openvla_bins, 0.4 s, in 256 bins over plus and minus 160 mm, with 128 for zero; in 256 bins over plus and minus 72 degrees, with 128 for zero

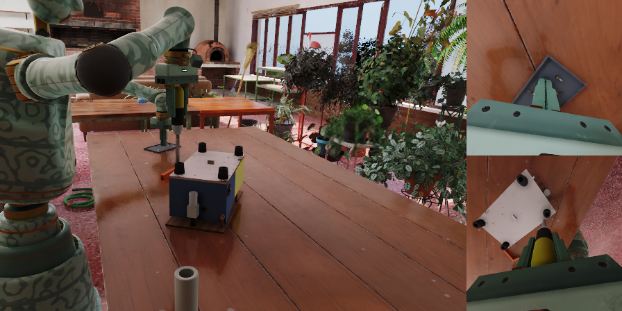R -146 -115 921, -4 96 29, -59 21 -78, 33. L -330 -58 1672, -4 96 28, 98 9 -16, 2. Base. Camera 459, 4 -96 -29

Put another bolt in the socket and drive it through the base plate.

128 131 129 128 128 128 52 128 128 128 128 128 128 0 128 128 128
